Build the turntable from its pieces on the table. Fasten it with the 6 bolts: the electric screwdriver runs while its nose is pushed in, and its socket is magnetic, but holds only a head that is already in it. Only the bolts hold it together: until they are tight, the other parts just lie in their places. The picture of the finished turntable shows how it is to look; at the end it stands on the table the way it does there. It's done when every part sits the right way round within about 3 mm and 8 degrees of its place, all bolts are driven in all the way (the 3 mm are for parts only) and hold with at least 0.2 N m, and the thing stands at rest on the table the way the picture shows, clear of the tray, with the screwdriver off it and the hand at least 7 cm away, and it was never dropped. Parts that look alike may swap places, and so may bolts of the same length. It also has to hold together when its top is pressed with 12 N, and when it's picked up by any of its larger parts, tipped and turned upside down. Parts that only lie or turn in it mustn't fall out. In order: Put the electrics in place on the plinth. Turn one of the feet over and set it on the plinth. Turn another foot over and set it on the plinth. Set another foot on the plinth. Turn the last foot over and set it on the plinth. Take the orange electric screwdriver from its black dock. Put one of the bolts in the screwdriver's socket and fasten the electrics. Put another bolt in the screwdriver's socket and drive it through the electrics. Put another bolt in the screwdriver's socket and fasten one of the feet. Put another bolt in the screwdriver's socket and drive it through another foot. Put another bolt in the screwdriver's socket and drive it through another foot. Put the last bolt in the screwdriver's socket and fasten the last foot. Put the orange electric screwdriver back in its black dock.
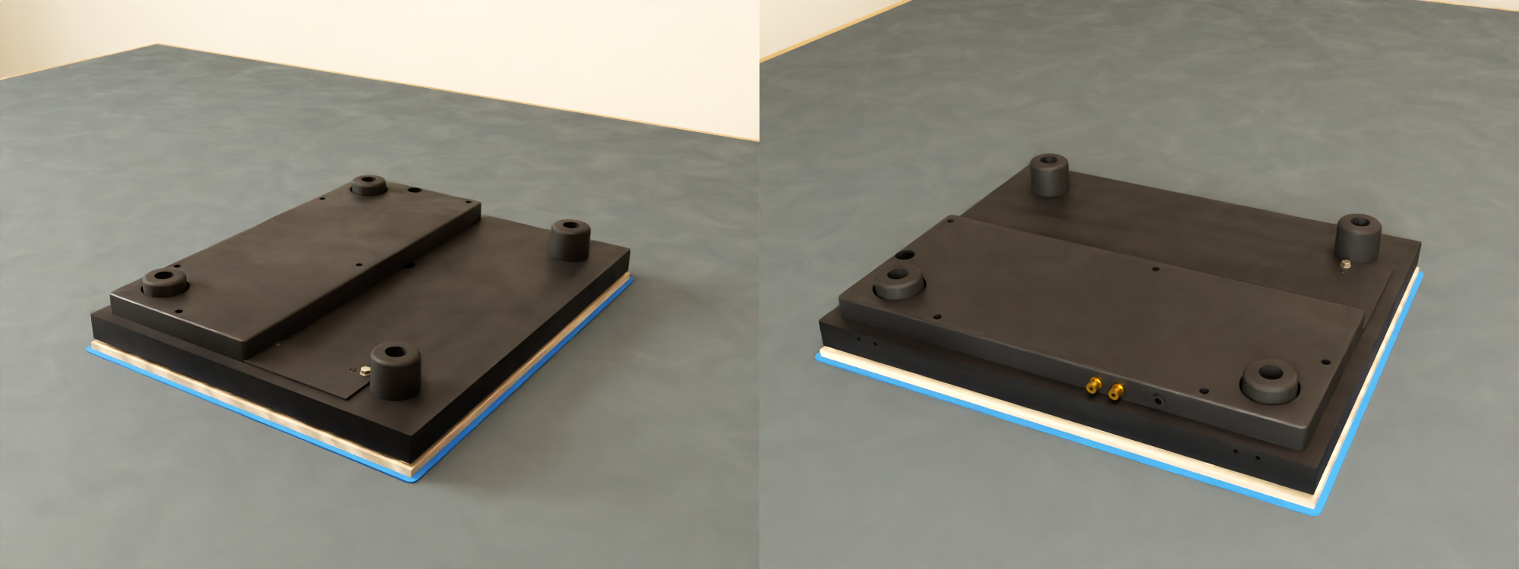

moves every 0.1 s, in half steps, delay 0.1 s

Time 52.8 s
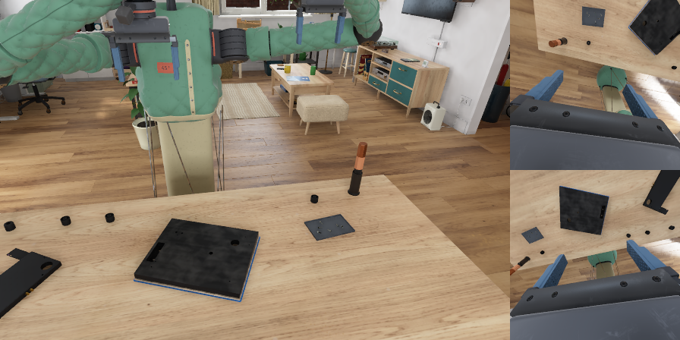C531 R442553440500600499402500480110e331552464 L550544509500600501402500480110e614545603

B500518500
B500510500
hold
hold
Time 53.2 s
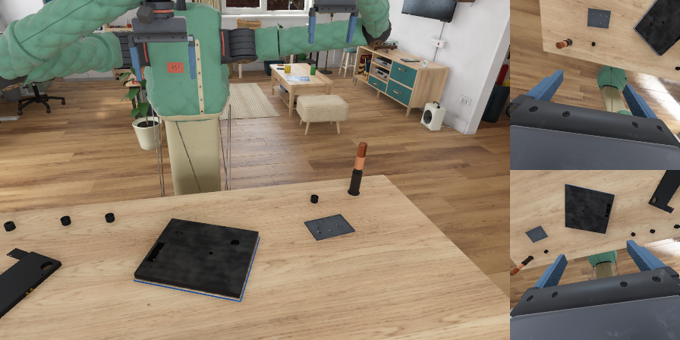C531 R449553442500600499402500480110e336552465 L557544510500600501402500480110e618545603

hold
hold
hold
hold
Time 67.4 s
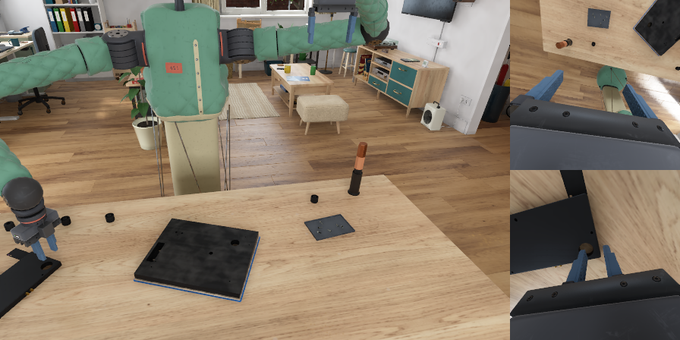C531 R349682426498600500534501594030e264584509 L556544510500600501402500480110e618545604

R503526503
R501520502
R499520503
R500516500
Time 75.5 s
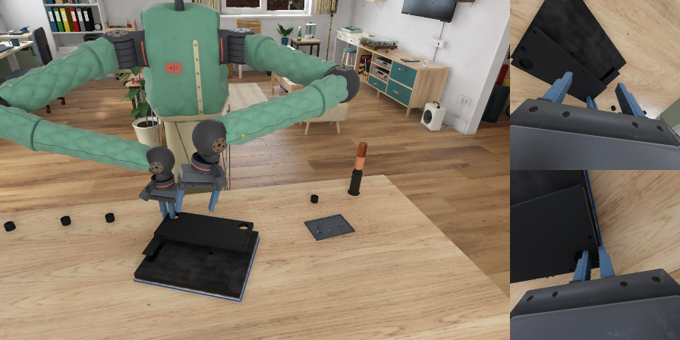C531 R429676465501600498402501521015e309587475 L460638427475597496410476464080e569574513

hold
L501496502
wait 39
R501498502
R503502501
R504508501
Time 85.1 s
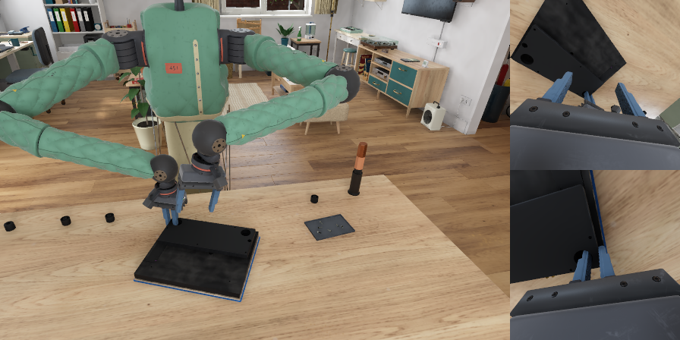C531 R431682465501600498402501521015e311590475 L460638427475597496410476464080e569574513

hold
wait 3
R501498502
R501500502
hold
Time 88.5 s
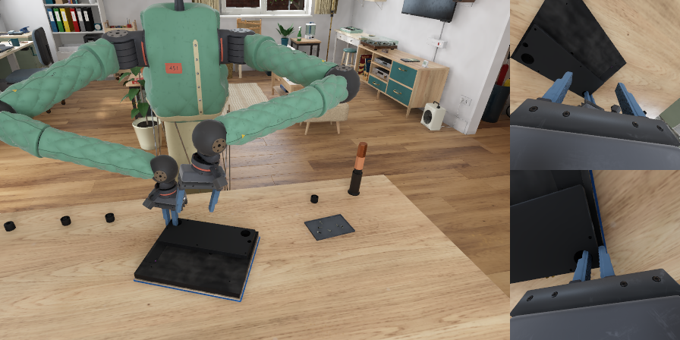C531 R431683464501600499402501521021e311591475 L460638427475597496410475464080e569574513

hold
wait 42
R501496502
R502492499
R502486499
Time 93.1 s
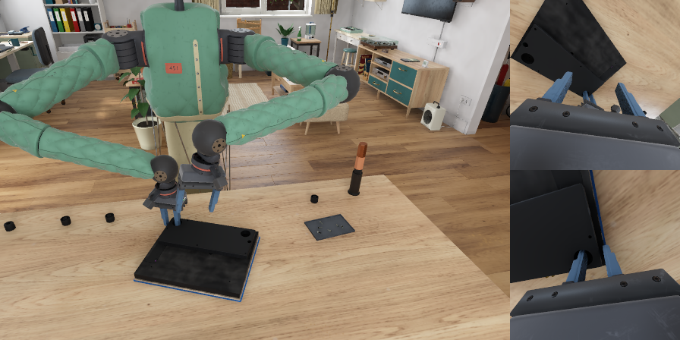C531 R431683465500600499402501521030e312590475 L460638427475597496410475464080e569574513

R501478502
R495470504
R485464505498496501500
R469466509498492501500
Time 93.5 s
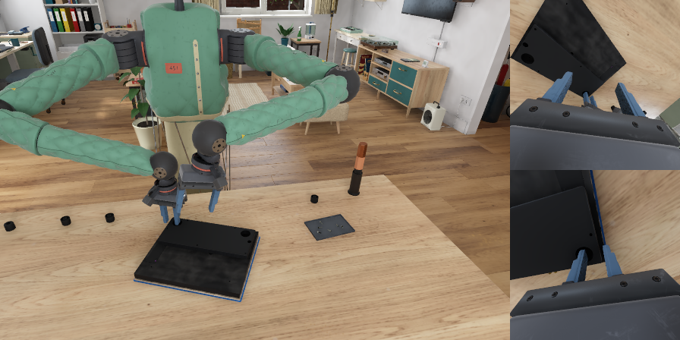C531 R431678464500600499402501521030e309588475 L460638427475597496410475464080e569574513

R446476515500486500500
R426486519500482500500
R412494522500478500500
R407498526500476500500
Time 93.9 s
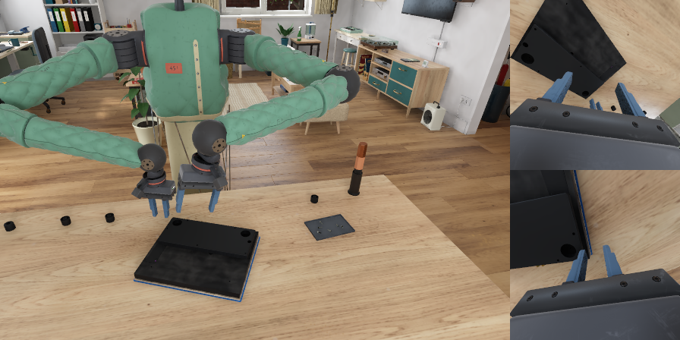C531 R418674467501600498400501509030e296584482 L460638427475597496410475464080e569574513

R405502527500476500500e424484550
R408504528501476502500
R406502528501476502500
R408502528500476500511
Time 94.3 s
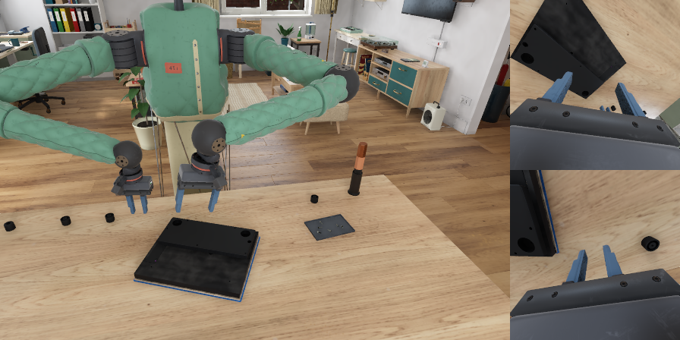C531 R398675472501600498400501491030e278581494 L460638427475597496410476464080e569574513

R405502527500476500500
R410502527501478502517
R423502523501482502500e451486553
R444502515500486500500
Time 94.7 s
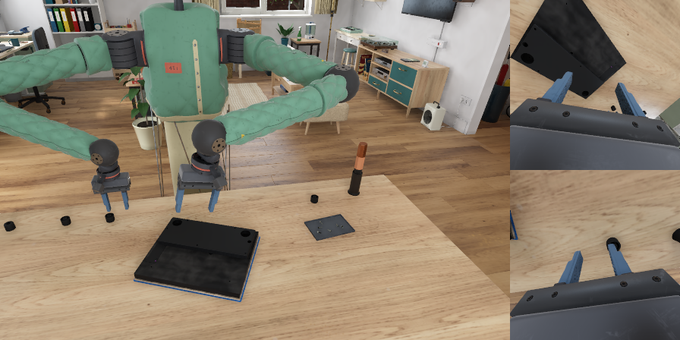C531 R376676478501600498404501473048e263578510 L460638427475597496410476464080e569574513

R468502511500492500500
R486500507501496502500
R497498503501498502500
hold
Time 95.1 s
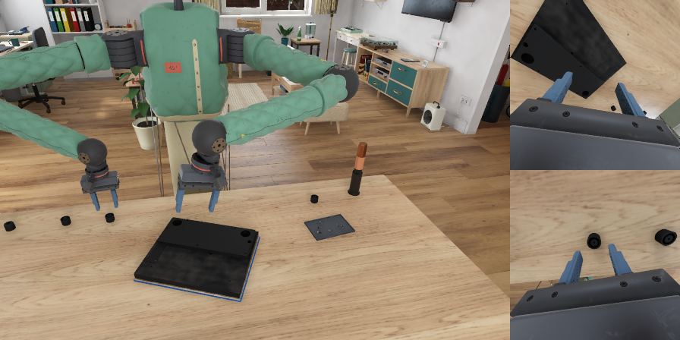C531 R372677479501600499405500469048e259577514 L460638427475597496410476464080e569574513

hold
hold
hold
R501496502
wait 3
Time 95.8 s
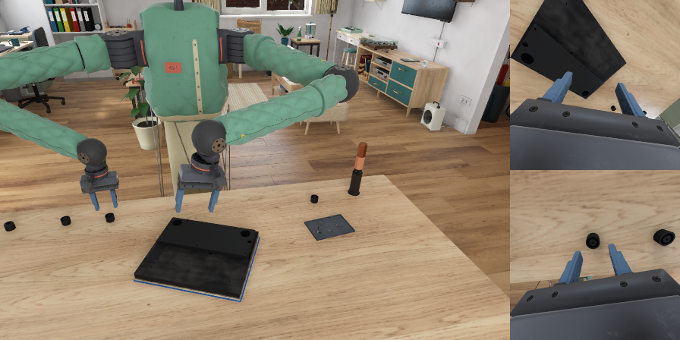C531 R371677479501600499405500469048e259577514 L460638427475597496410476464080e569574513

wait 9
R503504501
R504512499
R507524495
R506532494
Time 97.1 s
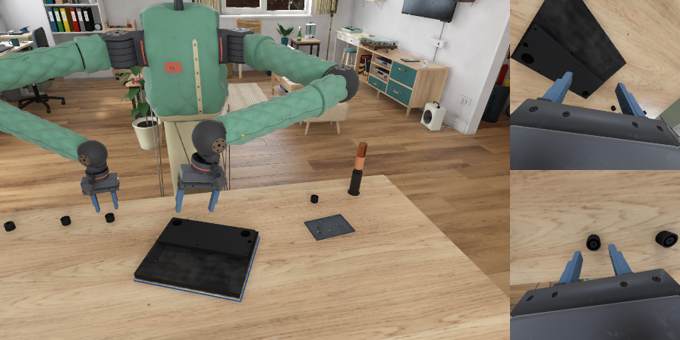C531 R372680478501600499405500469048e260578512 L460638427475597496410476464080e569574513

R505534496
R504528501
R503516503
R501508502
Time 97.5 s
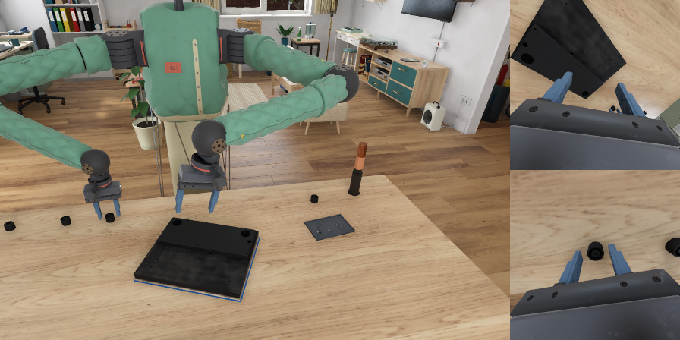C531 R373686478501600499405500469048e262581511 L460638426475597496410476464080e569574513

hold
hold
R501498502500500500460
R501498502500500500460
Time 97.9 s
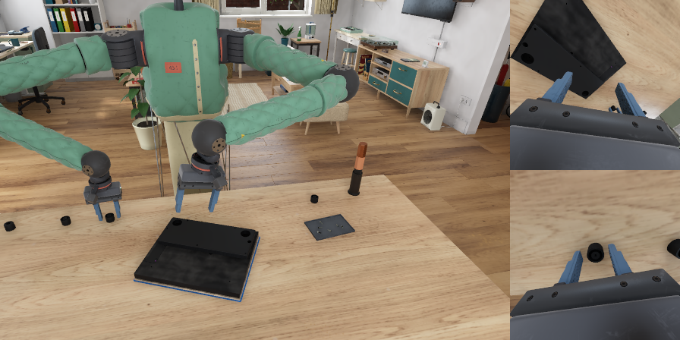C531 R373687478501600499405500469040e262581511 L460638427475597496410476464080e569574513

R501496502500500500460
hold
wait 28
R501496504 L501496504
R501492504 L502494506499500504500
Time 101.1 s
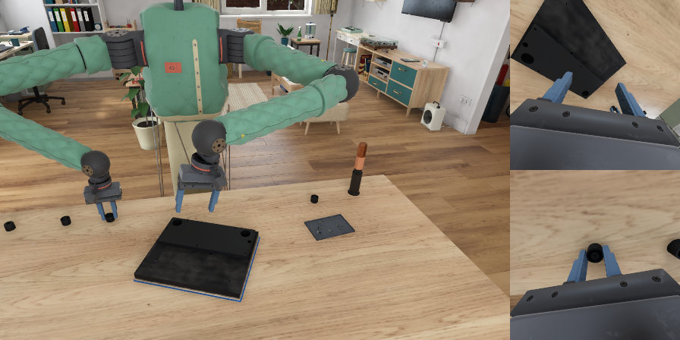C531 R373687478501600499405501469028e262581511 L460638427475597496410476464080e569574513

R503484501 L505490509499498509500
R506474500499500498500 L511486513501496516500
R516460499502500493500 L515482518502496525500
R532450495504500486500e504484492 L517476524500496532500
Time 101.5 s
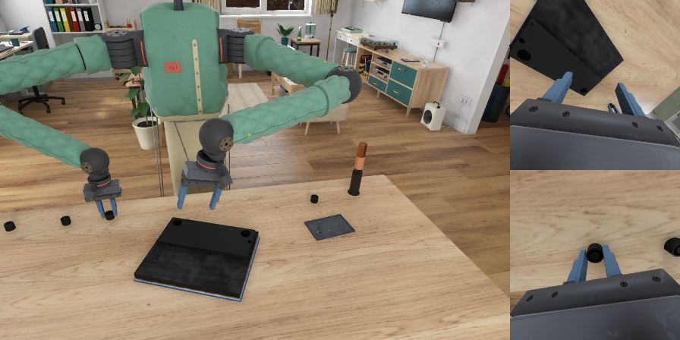C531 R374682477503600499405503469028e261580511 L462636429464593496414466462080e575577518

R549444489505502479500 L520472527500494536500
R566440483507502472500 L523470528501492538500e546544552
R574438481508502468500 L520468527501494540500
R578440479508502463500 L519468525501494540500
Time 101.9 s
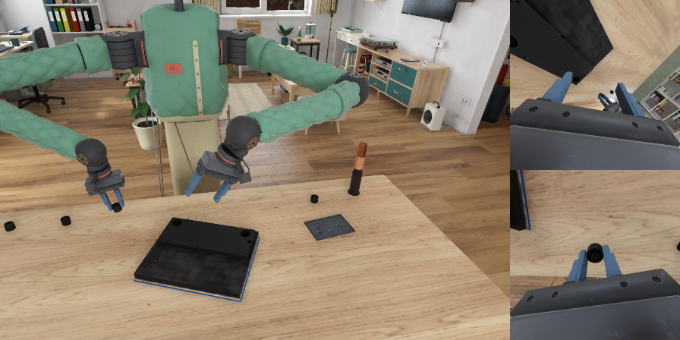C531 R386670474521598504407521471028e262577510 L466630434441581494428445459080e585585530

R579442479510502463500 L520470527503494539500
R584442479510502463500 L522468526503494539500
R586440480508502461500e523508475 L524468526501494540500e527548554
R586438480508502461500 L524468528501494540500
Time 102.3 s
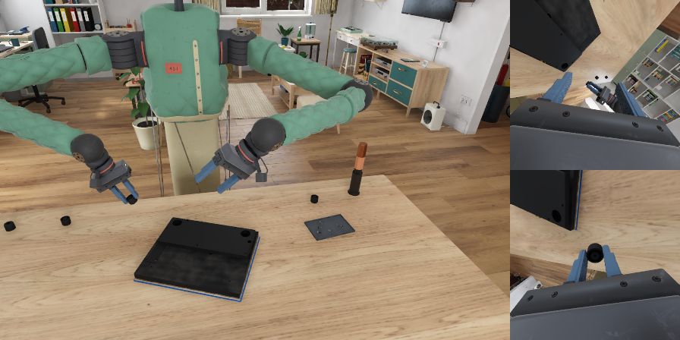C531 R403658469547588510416547474028e265578507 L470624439422561492448428455080e593594542

R583436482508502463500 L523466528501494540489
R581438482510502463500 L522468526501494540500
R581436478510504461500 L522466526501492540473
R581438476508504463500e534530471 L522466526501494538500
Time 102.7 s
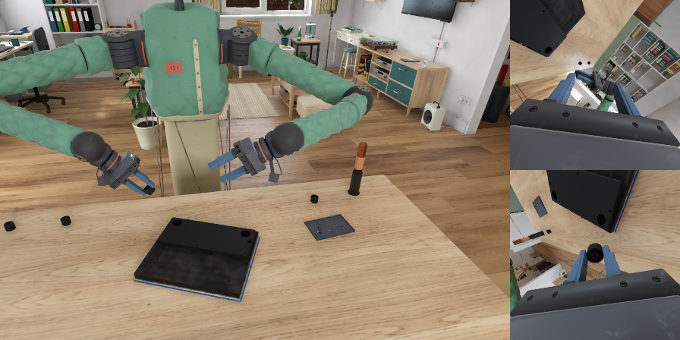C531 R420646465568572515431570480028e269582503 L475618444408538488472417452053e598604555

R581438476508502463500 L524466526501494540491
R581438476508502461500 L524466526501494540500
R579440477508502461500 L521470524502494535500
R579436477510502463500e547560471 L518470521500496530500e488568532
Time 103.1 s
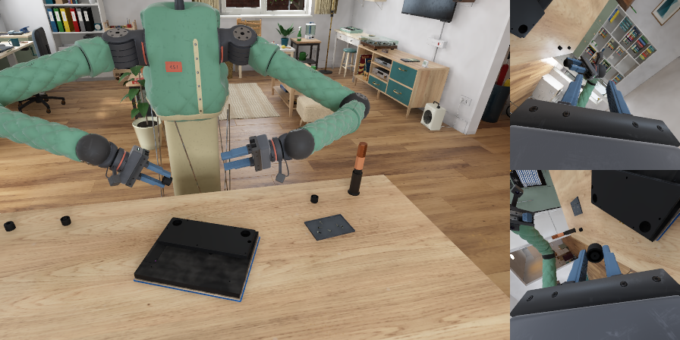C531 R440631459587547518455588486028e276590498 L481611450402509483500413451044e600615567

R575436478510502463500 L514476516500496523500e480570522
R575436478508504463500 L508486510501498516500e479558512
R574436481508504463500 L503492508
R571436479508502463500 L499496504499500503500
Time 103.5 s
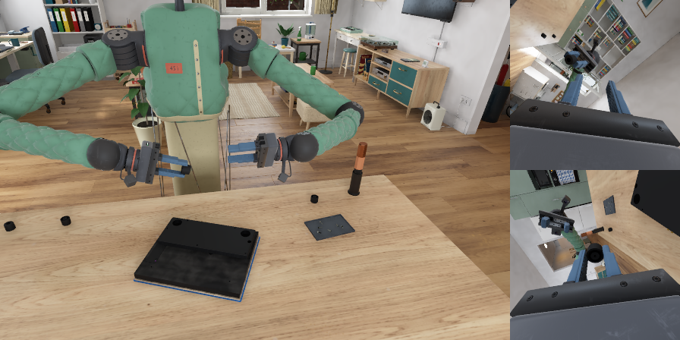C531 R453620454595525519476597493028e286602493 L483608451402500482509414450044e598624571

R567442481508502463500e573608491
R557450482507502470500e574612500
R542462487505502477500
R525476493504502486500e549568506
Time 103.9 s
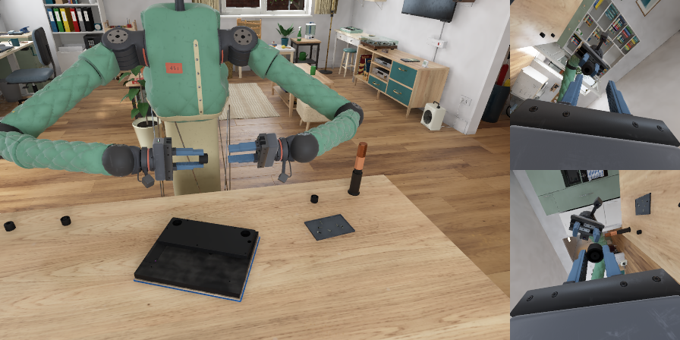C531 R466610450598503519497600498028e299621492 L483609451402500482509413451044e598625572

R512486498501502491500
hold
hold
hold
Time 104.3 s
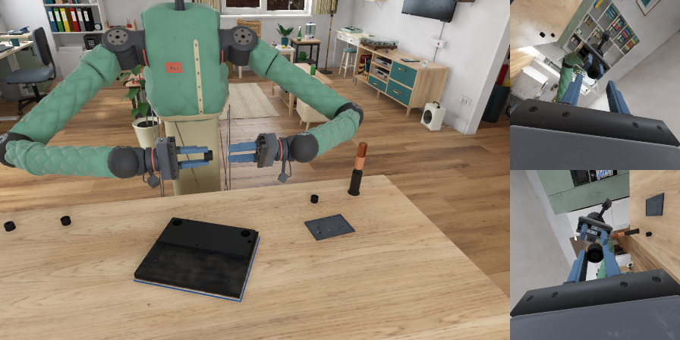C531 R468609450598499518501600498028e302626493 L483608451402500482509413451044e598625572

R498498501
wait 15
L497496503
L491496503
L482498502
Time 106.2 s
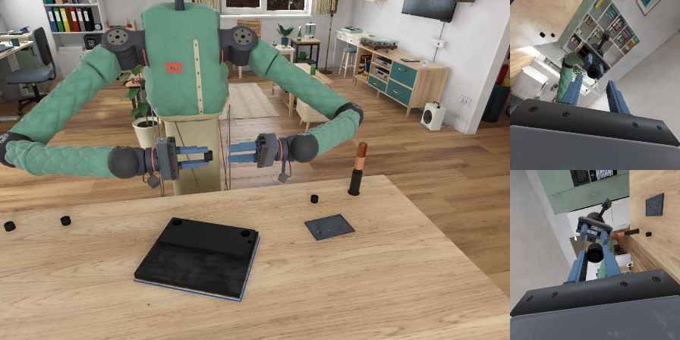C531 R468609449598499518501600498028e302626493 L483608451402500482509413451044e598625571

L470498500
L463498498
L460498499
L463500498
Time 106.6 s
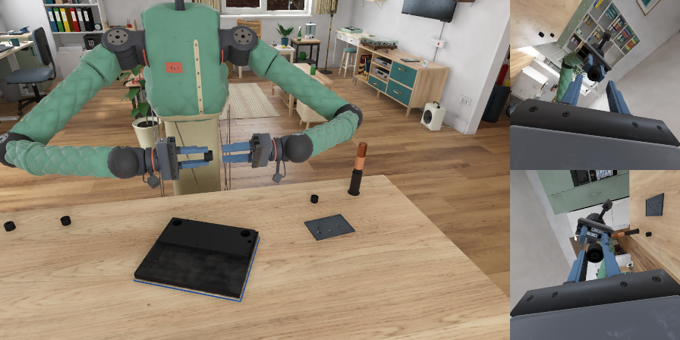C531 R468609449598499518501600498028e302626493 L476609451402500482509413451044e595626568

L470498498500500500500
L476496498
L483496500
L490498501
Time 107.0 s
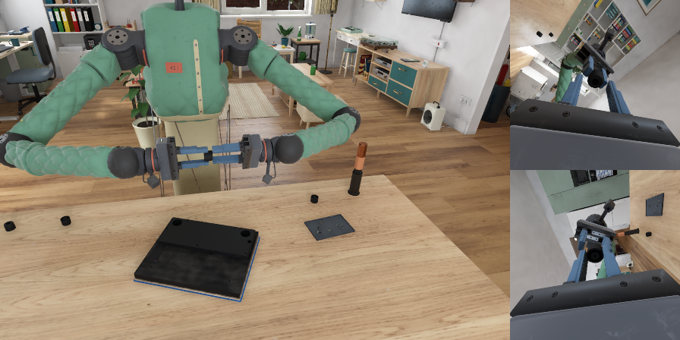C531 R468609449598499518501600498028e302626493 L471609450402500482509413451044e593627565

hold
hold
L499496503500500500460
L499496503500500500460
L499496503500500500460
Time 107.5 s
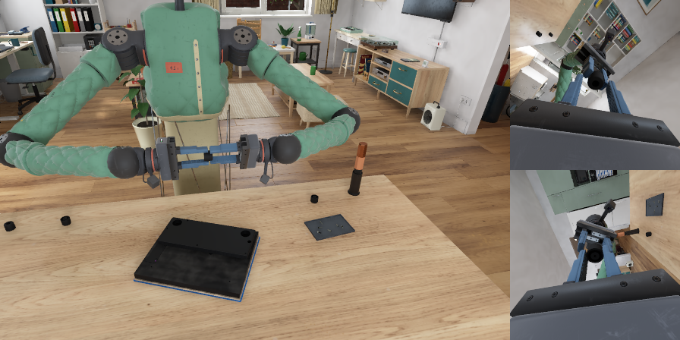C531 R468609449598499518501600498028e302626493 L470609450402500482509413451044e593628565

L499498503500500500460
L499498503500500500490
L499498503500500500490
L498498501500500500490
hold
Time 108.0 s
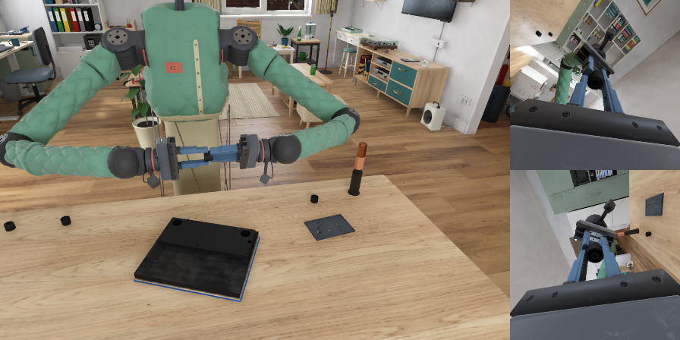C531 R468609449598500518501600498028e302626493 L470609450402499482510414451028e593628565

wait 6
L499498503
hold
hold
hold
hold
hold
R499496503502500499516
hold
hold
hold
hold
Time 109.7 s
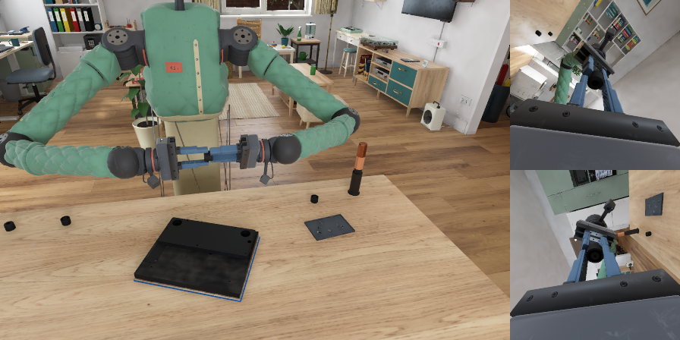C531 R468609449598500518500600499028e302626493 L470609450402499482510414450028e593628565

hold
hold
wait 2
R496496501 L501496502
R492496501e510518505 L503496503499500498500
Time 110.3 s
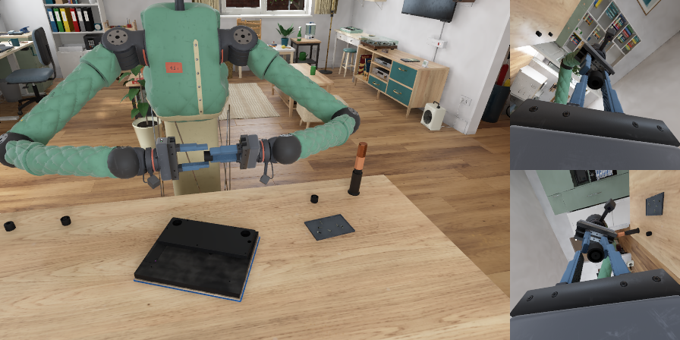C531 R468609449598499518501600499044e302626493 L470609450402499482510414451028e593628565

R480496498e505528513 L510502505500500494500
R468500499498500501500 L515510505502500489500
R453506497498500505500 L517522507504500482500
R439510500500502511500 L517534505506500475500
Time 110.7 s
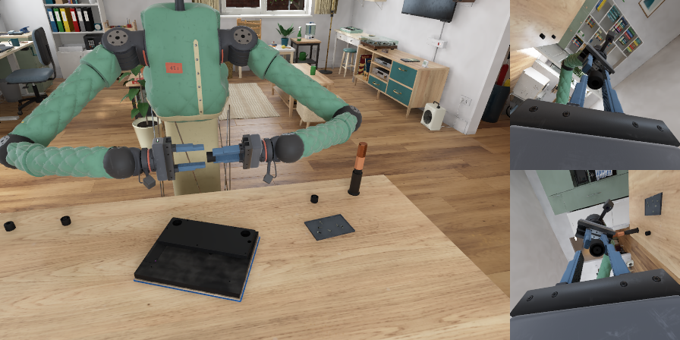C531 R462610449598501518499600498044e298628497 L473612451402507482503414449028e596623566

R425522505500502517500 L516542503506500468500
R417534512498502524500 L513546502506500464500
R413544518497504529500 L513548502507500459500
R414550521498504530500 L513548502507500459500e508442470
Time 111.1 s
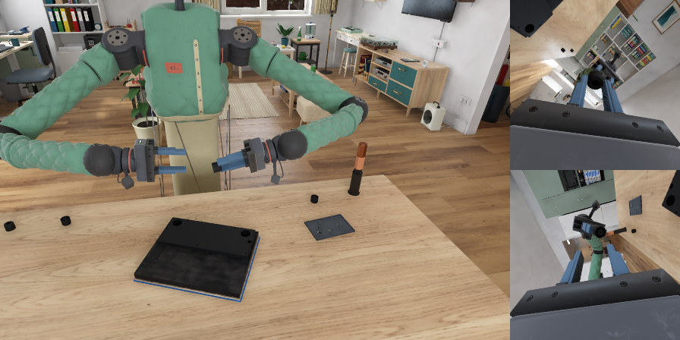C531 R445616450597517515483599498044e283618503 L477622451407532483482418445028e600612564

R412554522499504532500 L515550501507500459500
R412550522499504534500 L515550501507500459500
R412550522499504534500e449440529 L515548501508500461500
R412552522497502533500 L518546502508500461500
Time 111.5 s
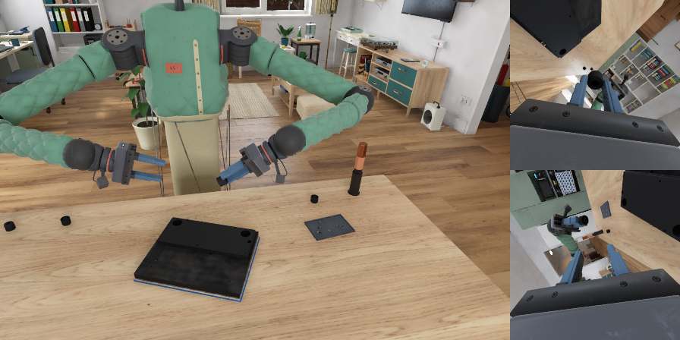C531 R427628455591539512461592498044e268604511 L480632451420557485461429441028e602601559

R410552521497502535500 L520546502508500461500
R412550520499504534500 L520546504508500461500
R410548521497504535500 L520548502507500459500
R410546523497504533500e469462532 L520546502507500459500e479474452
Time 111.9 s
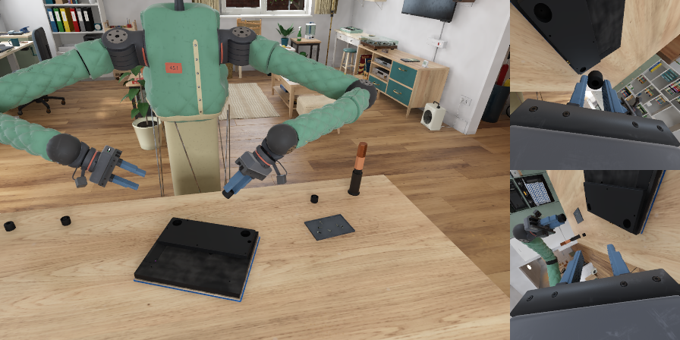C531 R410638458581558509442581498044e258595520 L483642451436576488445444438028e600595553

R413546524499504532500 L522544501508500461500
R413546524499504532500 L522544501508500461500
R410548523499504534500 L522544501508500461500
R410546523499504534505 L522540503508500461500
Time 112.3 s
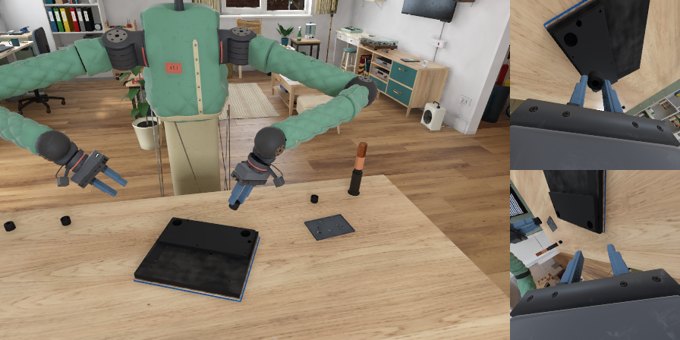C531 R391648462566575505425566499044e251588529 L487652450460591493432465435028e596591545

R410544521497504535500 L521542505508500461500e468484450
R410544521497504535503 L521542505508500461500
R412546522499504532500 L520534504505500466500
R412546520499504532500 L518526504505500473500
